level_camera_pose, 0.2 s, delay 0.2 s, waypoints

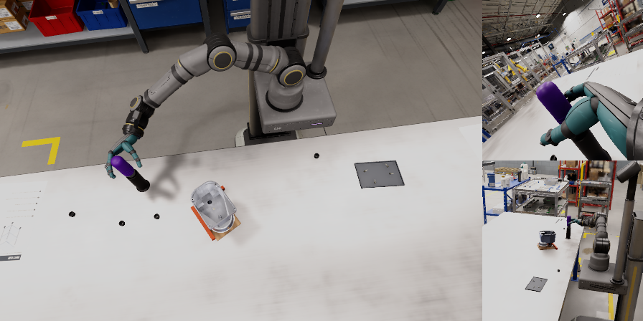R -381 714 346, 38 20 -90, -92 1 -39, 72, tips 12 -3 105, 17 82 105, 4 82 105. Base. Camera 870, -4 89 46, 100 4 0
R405678336538520410408501461072t500500500i500500500m500500500 B500500500

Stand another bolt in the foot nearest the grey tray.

R402674343538520410408501461073i500501500 B500499500
